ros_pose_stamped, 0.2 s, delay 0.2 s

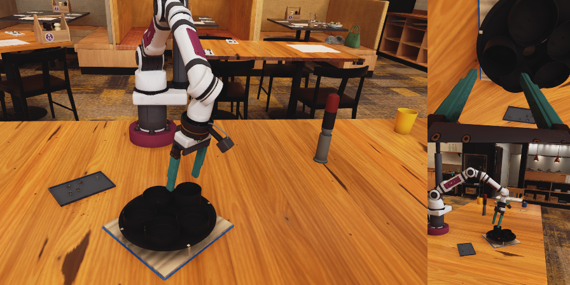R 438 90 97, -17 -16 -97, 66 -75 1, 72. Camera 1101 59 519, -89 13 -44, 13 99 4
pose: {position: {x: 0.4382, y: 0.0901, z: 0.0970}, orientation: {x: 0.929, y: 0.352, z: -0.107, w: 0.046}}
gripper: {position: 0.0720}

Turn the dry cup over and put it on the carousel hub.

pose: {position: {x: 0.4364, y: 0.0887, z: 0.0962}, orientation: {x: 0.929, y: 0.352, z: -0.108, w: 0.046}}
gripper: {position: 0.0450}
